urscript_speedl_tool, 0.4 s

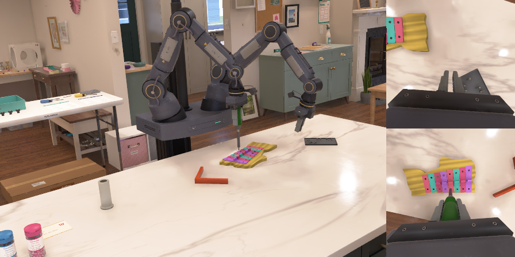R 163 504 1791, 0 100 0, -57 0 -82, 29. L 460 593 1908, -25 95 19, 68 3 73, 9. Base. Camera 1434, -2 28 96, 100 7 0

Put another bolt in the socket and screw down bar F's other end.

speedl(in_tool([0.000, 0.000, 0.000, 0.00, 0.00, 0.00]), a=5) # right
rq_move(255) # right
speedl(in_tool([-0.066, 0.119, 0.013, -0.35, -0.47, 1.60]), a=5) # left
rq_move(210) # left
set_base([0.000, 0.000, 0.000])
